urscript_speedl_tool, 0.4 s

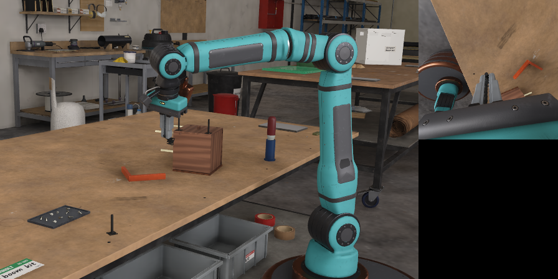R -115 330 1595, -2 96 27, -88 -14 46, 6. Base. Camera 555, 1 21 98, 100 -3 0

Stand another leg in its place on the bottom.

speedl(in_tool([-0.199, 0.045, -0.099, 0.27, 0.29, 0.67]), a=5)
rq_move(255)
set_base([0.000, 0.000, 0.000])
